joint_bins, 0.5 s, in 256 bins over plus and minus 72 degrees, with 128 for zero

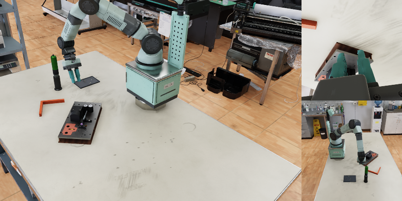R joints 33 51 -23 104 44 57 9, 323 -305 124, 5 42 -90, -100 7 -2, 23. Camera 1001 1020 933, -59 -60 -54, -74 68 5

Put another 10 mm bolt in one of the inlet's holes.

162 146 127 106 133 161 126 74
